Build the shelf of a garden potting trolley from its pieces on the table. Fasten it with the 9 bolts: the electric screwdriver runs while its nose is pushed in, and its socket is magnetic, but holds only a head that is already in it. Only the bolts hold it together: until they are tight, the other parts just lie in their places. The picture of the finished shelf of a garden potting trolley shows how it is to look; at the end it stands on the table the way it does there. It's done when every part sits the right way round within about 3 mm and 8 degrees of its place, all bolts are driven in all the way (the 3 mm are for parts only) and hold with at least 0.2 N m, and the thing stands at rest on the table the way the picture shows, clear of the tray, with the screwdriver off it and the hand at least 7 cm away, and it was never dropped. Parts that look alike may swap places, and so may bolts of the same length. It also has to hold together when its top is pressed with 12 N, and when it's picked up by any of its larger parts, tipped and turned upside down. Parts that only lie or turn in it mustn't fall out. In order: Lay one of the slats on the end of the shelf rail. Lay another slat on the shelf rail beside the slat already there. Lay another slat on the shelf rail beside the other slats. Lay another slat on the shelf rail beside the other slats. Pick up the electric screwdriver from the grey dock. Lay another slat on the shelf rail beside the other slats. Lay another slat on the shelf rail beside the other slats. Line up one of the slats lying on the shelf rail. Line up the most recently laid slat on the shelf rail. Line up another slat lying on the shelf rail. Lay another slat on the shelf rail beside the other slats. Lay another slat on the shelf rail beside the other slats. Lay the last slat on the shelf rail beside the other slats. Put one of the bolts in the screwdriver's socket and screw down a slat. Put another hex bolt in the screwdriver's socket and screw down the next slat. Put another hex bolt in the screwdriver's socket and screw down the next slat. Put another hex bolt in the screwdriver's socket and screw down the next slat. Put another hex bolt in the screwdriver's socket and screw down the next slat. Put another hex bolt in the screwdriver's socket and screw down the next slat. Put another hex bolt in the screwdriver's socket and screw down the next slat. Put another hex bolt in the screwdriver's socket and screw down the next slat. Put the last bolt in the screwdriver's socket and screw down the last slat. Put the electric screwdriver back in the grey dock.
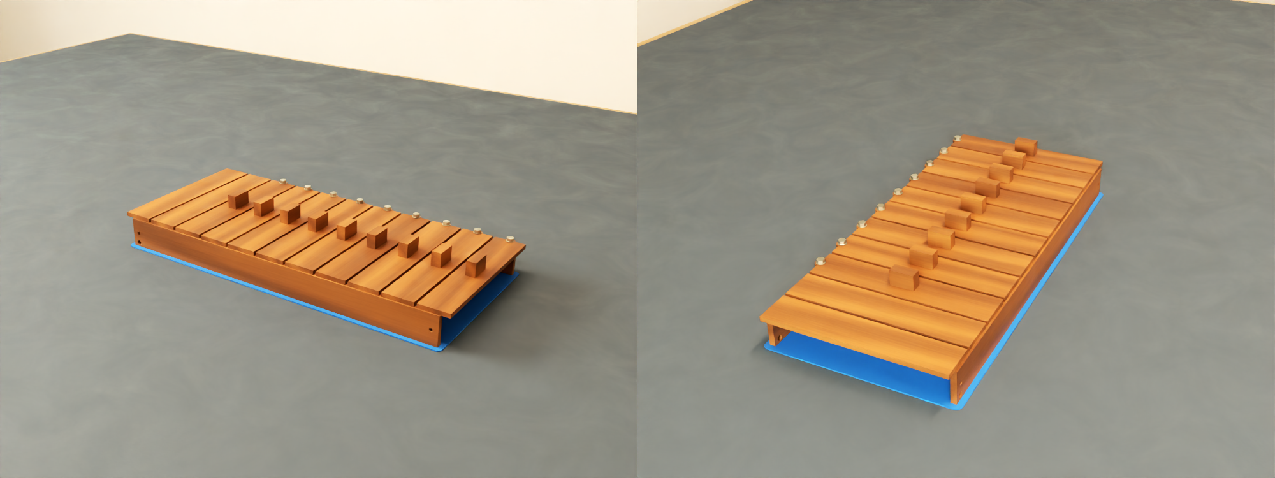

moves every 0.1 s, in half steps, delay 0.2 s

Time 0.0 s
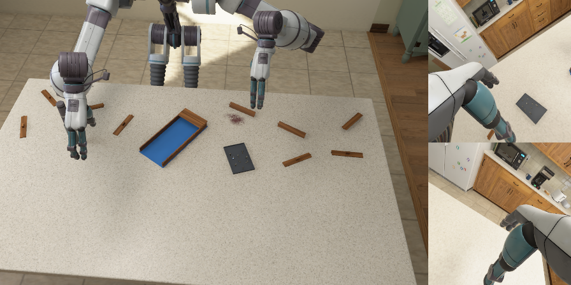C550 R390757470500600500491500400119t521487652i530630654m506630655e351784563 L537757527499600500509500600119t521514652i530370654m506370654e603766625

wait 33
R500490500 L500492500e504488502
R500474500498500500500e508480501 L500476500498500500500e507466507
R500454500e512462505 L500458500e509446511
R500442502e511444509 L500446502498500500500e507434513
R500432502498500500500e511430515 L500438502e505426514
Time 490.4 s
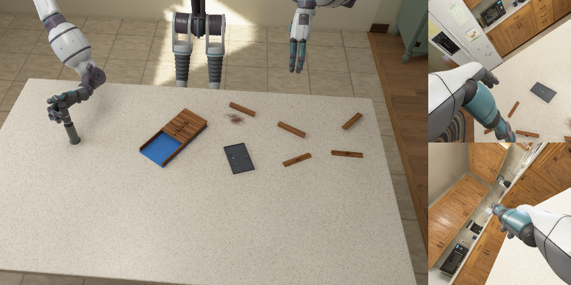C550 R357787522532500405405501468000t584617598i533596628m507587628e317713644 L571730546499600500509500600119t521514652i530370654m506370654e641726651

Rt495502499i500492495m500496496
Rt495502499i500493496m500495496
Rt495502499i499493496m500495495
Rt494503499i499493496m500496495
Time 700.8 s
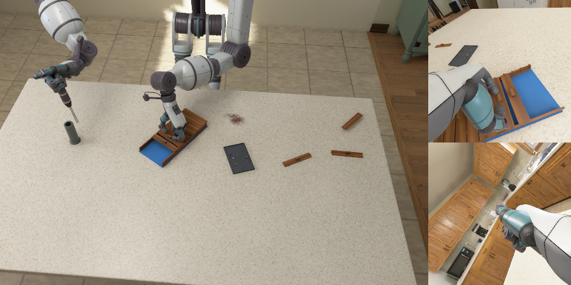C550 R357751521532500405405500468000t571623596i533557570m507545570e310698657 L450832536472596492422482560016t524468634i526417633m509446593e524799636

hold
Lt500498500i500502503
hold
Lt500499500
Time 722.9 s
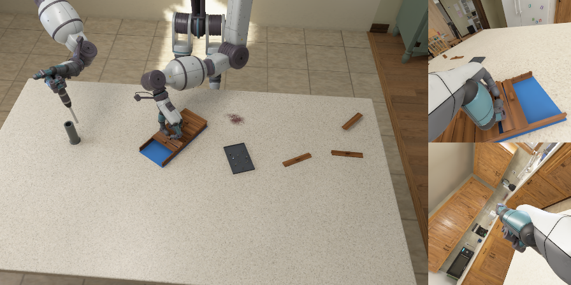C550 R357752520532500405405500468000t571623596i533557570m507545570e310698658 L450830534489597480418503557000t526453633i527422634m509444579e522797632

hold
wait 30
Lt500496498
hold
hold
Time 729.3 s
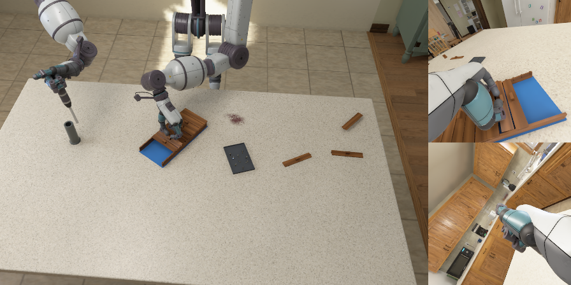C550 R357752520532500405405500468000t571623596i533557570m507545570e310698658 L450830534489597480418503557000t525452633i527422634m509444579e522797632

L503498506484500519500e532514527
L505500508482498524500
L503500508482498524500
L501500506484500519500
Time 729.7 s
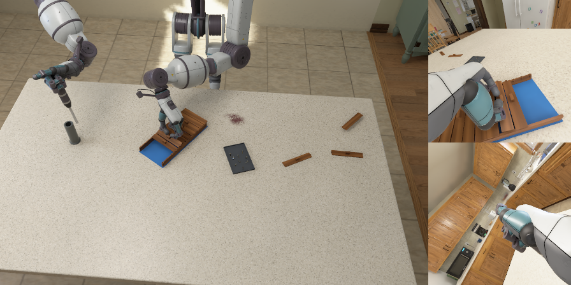C550 R356752520532500405405500468000t571623596i533557570m507545570e310698658 L450829534482595474418500557000t525452633i527422634m509444579e525799636

L500502504489500513500
hold
L502500500
L502500500498500500500
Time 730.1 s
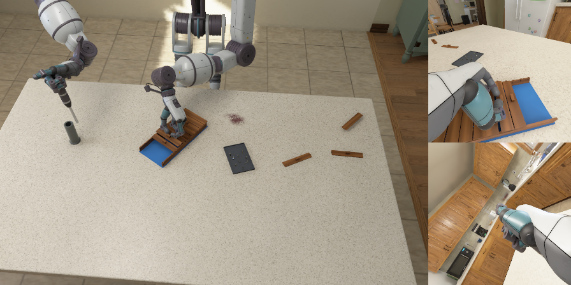C550 R357751521532500405405500468000t571623596i533557570m507545570e310698658 L449829535469588464418495557000t525452633i527422634m509444579e531802643

hold
L500500502
hold
hold
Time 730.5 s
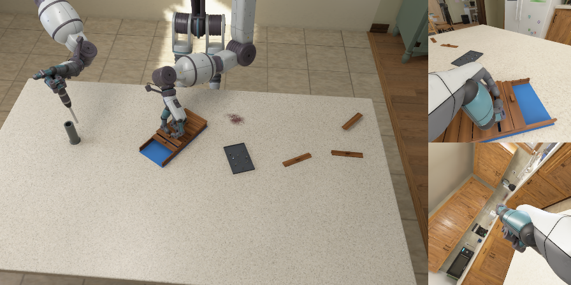C550 R357752520532500405405500468000t571623596i533557570m507545570e310698658 L450829535469588463418495557000t525452633i527422634m509444579e532802643

hold
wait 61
L500502500
L500506498502500498500
L502508498
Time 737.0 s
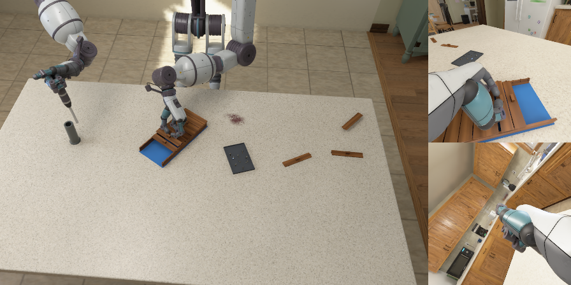C550 R357752520532500405405500468000t571623596i533557570m507545570e310698658 L450829535469587463418495557000t525452633i527422634m509444579e532802643

L502506500500500498500
L500508502
L500508500
hold
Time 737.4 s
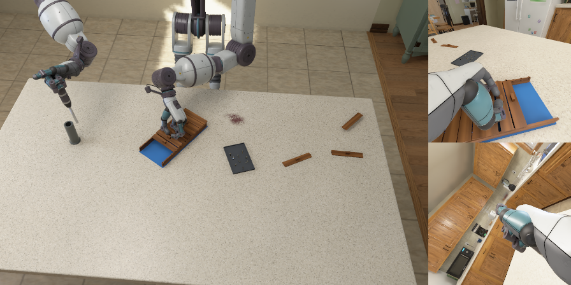C550 R356752520532500405405500468000t571623596i533557570m507545570e310698658 L450831535470588463418496557000t525452633i527422634m509444579e531802643

Li500504499
hold
hold
hold
hold
Lt500495498
hold
hold
hold
L500502500
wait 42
Lt500496498
Lt500498499i500502499
Lt500501500i500499500
hold
hold
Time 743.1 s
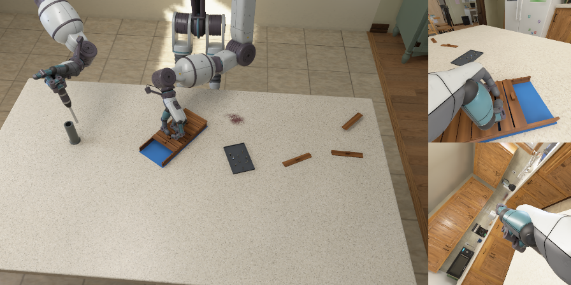C550 R357751520532500405405500468000t571623596i533557570m507545570e310698658 L450831535470588463418496557000t525452633i526422634m509444579e531802643

Lt500507500i500496500m500501505
Lt499512500i499493500m500502509
Lt500513501i499492500m500502509
Lt499509501i499496501m500500508
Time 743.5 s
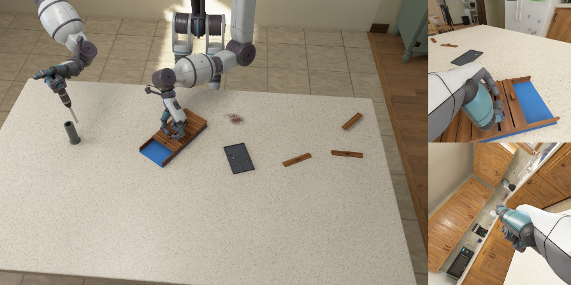C550 R357751520532500405405500468000t571623596i533557570m507545570e310698658 L450832535470588463418496557004t525457633i526419634m509445581e531802643

Lt500504500m500499505
Li500502500m500499504
L500496502
L500488502i500502500
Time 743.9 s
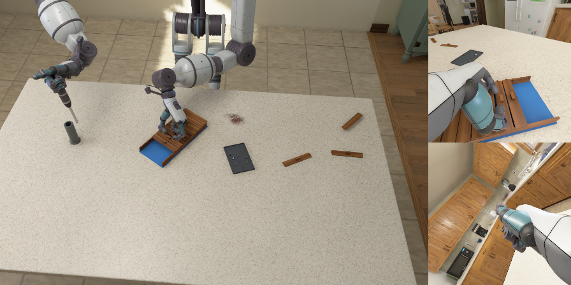C550 R357751520532500405405500468000t571623596i533557570m507545570e310698658 L450832535470588463418496557017t524467634i525413635m509446591e531802643

L504478506e506498496
L509472511
L511472515
L511478515
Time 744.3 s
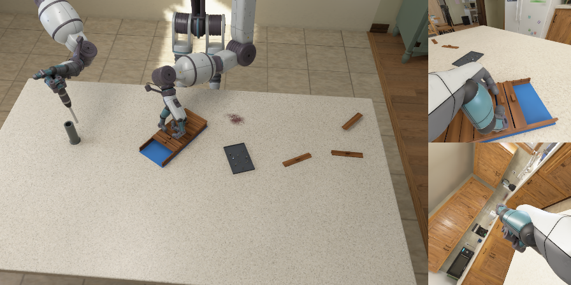C550 R356751520532500405405500468000t571623596i533557570m507545570e310698658 L450828536470588463418496557017t524468633i525415635m509446593e532802643

L507486509
hold
hold
hold
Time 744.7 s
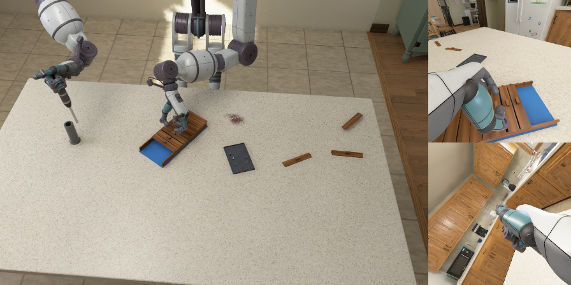C550 R357751521532500405405500468000t571623596i533557570m507545570e310698658 L452824539470588463418496557017t524468633i525415635m509446593e533802644

hold
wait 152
L500502498504500496500
L495506492509502491500
L491512487515504485500
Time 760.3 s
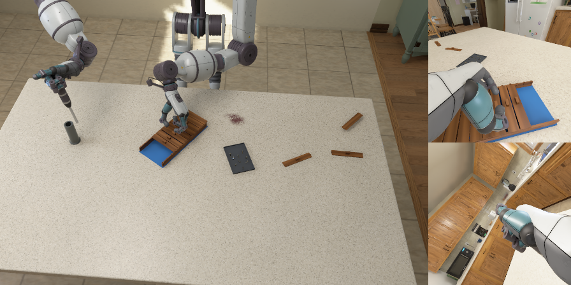C550 R357752520532500405405500468000t571623596i533557570m507545570e310698658 L452824538471588464418496557017t524468633i525415635m509446593e533802644

L491518483520506480500e472484450
L489520483520506480500
L491518485517506483500
L493520491511504489500
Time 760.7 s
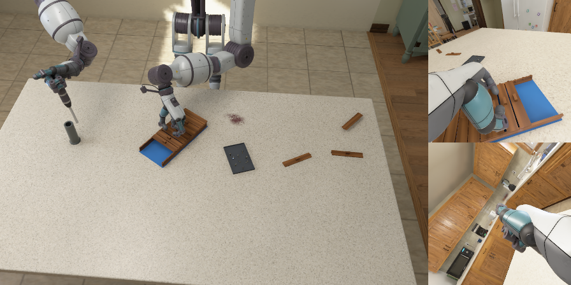C550 R356752520532500405405500468000t571623596i533557570m507545570e310698658 L451828536481595475419499559017t524468633i525415635m509446593e529800637

L496520494
L498512496
L500504498
hold
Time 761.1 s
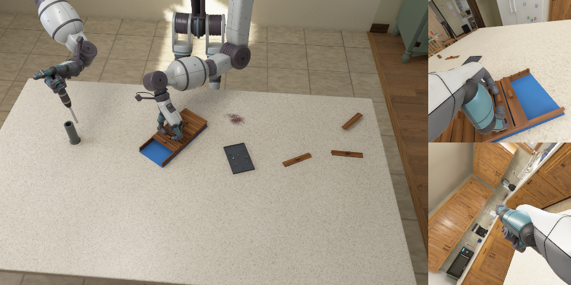C550 R357752520532500405405500468000t571623596i533557570m507545570e310698658 L449832534487598482421500561017t524468633i525415635m509446593e524798632

hold
Lt500499500i500502500
Lt500496500i501505500
hold
Li501505500
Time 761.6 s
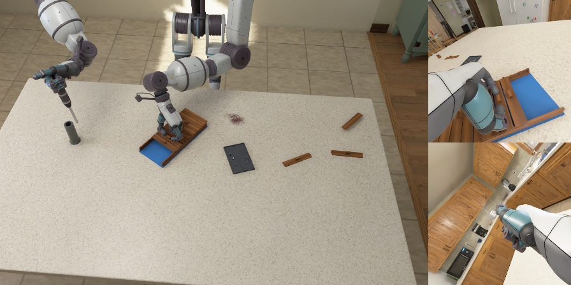C550 R357752520532500405405500468000t571623596i533557570m507545570e310698658 L449833534486597482421500561016t524467633i525417635m509446593e524798632

Lt500498500i501505500
Li500505500
Lt500498500i500505500
Lt499497500i500505500
